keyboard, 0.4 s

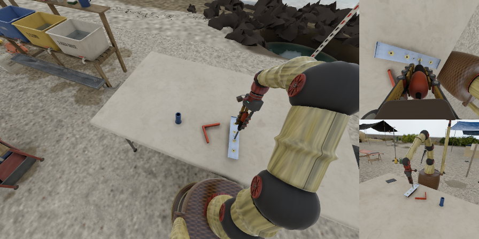R 367 697 402, -10 93 -35, 13 -33 -93, 31. Base. Camera 874, 0 85 53, 100 0 0

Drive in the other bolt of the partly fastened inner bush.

> d3 r8 s26 i13 q9 l1 x16
